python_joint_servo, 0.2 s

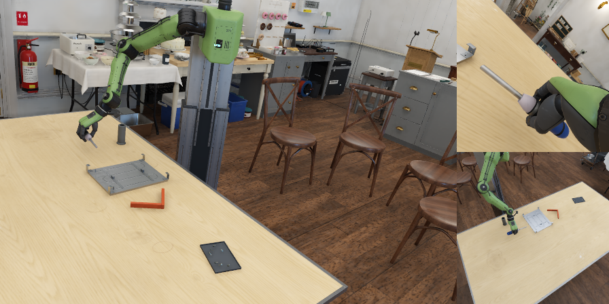R joints -40 52 81 -42 95, 178 -600 831, -12 -10 -99, 46 -89 3, 4, tips 16 38 123, 24 58 124, 5 57 123, -10 43 56. Torso joints 871. Base. Camera 2054 -379 1657, -89 23 -40, 18 97 15
arm.servo_j([-0.700, 0.909, 1.416, -0.734, 1.654])
arm.gripper.move(0.004)
arm.move_thumb(0.016, 0.038, 0.123)
arm.move_index(0.024, 0.058, 0.124)
arm.move_middle(0.005, 0.057, 0.123)
arm.move_ring(-0.010, 0.043, 0.056)
torso.move(0.871)
base.move(0.000, 0.000, 0.000)

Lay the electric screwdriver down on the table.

arm.servo_j([-0.701, 0.894, 1.402, -0.755, 1.717])
arm.gripper.move(0.000)
arm.move_thumb(0.017, 0.059, 0.114)
arm.move_index(0.022, 0.047, 0.120)
arm.move_middle(0.005, 0.047, 0.118)
arm.move_ring(-0.010, 0.042, 0.056)
base.move(0.000, 0.000, -0.001)
